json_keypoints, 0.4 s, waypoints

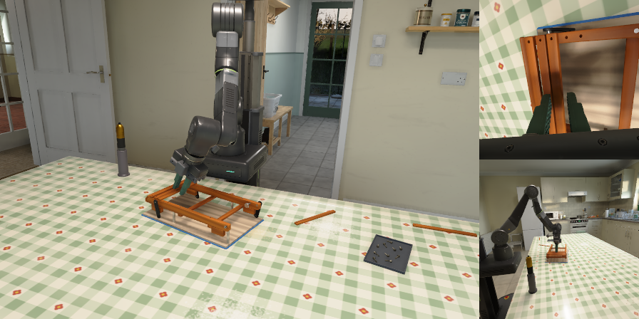R 502 16 76, -11 -43 -90, 20 87 -44, 20. Base. Camera 1382 530 504, -89 -32 -31, -35 94 3
{"arm": {"points": [514.6, 67.9, 183.6, 497.7, -1.2, 84.8, 506.0, 34.2, 67.0]}, "base": [0.0, 0.0, 0.000]}

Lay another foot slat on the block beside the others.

{"arm": {"points": [515.9, 81.7, 248.8, 499.2, 12.7, 150.0, 507.5, 48.1, 132.2]}}
